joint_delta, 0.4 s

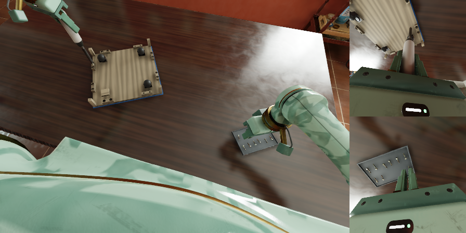R joints 38 41 -50 118 98 -121 70, 377 -177 815, -5 13 -99, -49 86 14, 6. L joints 60 73 -41 87 110 -100 30, 518 511 987, 30 -5 -95, 16 99 -1, 30. Torso joints 308. Base. Camera 137 18 1322, 42 13 -90, 29 -96 0

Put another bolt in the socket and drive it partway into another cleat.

R479514482530451454456502 L497489507439490510432470 T501
